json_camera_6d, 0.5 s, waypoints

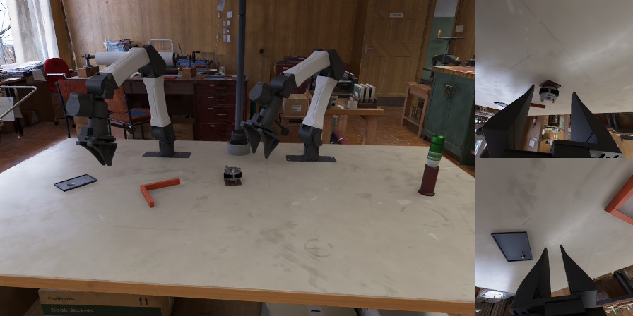R -433 15 1104, -7 100 7, 89 10 -45, 24. L 84 -19 1189, -42 91 -1, 59 26 -77, 68. Camera 476, 0 -94 -35
{"right": {"position": [-0.433, 0.015, 1.104], "rotation": [0.453, -0.025, 0.891, 0.888, 0.097, -0.449], "gripper": 0.024}, "left": {"position": [0.084, -0.019, 1.189], "rotation": [0.694, 0.326, 0.642, 0.587, 0.262, -0.766], "gripper": 0.068}}

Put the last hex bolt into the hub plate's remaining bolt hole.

{"right": {"position": [-0.555, 0.053, 1.101], "rotation": [0.686, -0.235, 0.688, 0.727, 0.216, -0.651], "gripper": 0.024}, "left": {"position": [0.084, -0.019, 1.189], "rotation": [0.693, 0.327, 0.642, 0.587, 0.262, -0.766], "gripper": 0.068}}
